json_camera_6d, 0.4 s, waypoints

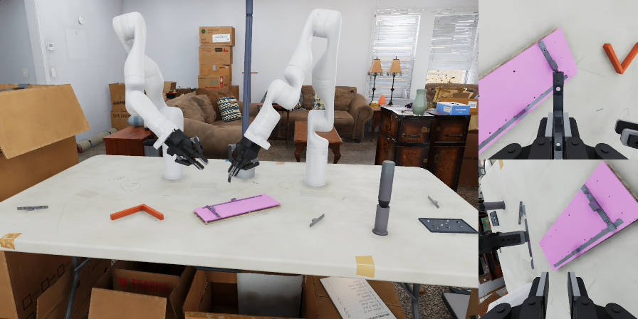R -142 8 1274, 73 67 8, -65 66 39, 20. L -17 34 1231, -52 80 31, -85 -50 -15, 7. Camera 542, 0 -96 -28
{"right": {"position": [-0.142, 0.008, 1.274], "rotation": [-0.209, 0.340, -0.917, -0.647, 0.655, 0.391], "gripper": 0.020}, "left": {"position": [-0.017, 0.034, 1.231], "rotation": [-0.034, 0.346, -0.938, -0.854, -0.498, -0.153], "gripper": 0.007}}

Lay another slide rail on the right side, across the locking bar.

{"right": {"position": [-0.245, 0.016, 1.275], "rotation": [-0.359, 0.436, -0.825, -0.690, 0.472, 0.550], "gripper": 0.020}, "left": {"position": [-0.026, 0.074, 1.246], "rotation": [0.278, 0.355, -0.893, -0.936, -0.109, -0.335], "gripper": 0.000}}
